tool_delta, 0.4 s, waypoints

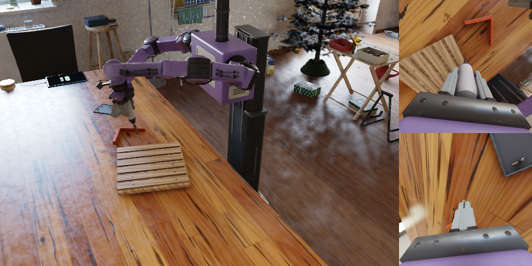R -430 931 1714, -30 88 -35, 49 46 74, 2. L -300 764 1447, 13 96 24, 39 -27 88, 37. Base. Camera 987, 0 52 86, 100 0 0

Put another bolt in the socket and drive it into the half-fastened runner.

R437474509526507439498 L568511493491497519491 B500500500
